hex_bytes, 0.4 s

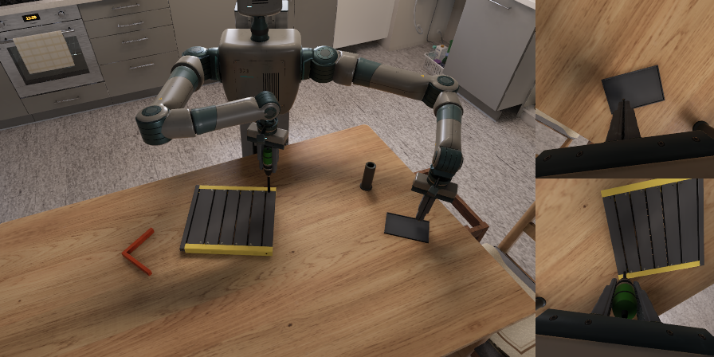R -15 955 1008, 0 100 1, -93 0 38, 37. L 509 1066 868, -6 100 -2, -92 -5 40, 2. Base. Camera 1114, -1 71 71, 100 2 0

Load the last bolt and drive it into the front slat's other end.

800800800800800800CA9A24C907B548BAAAB9BFFF800800800
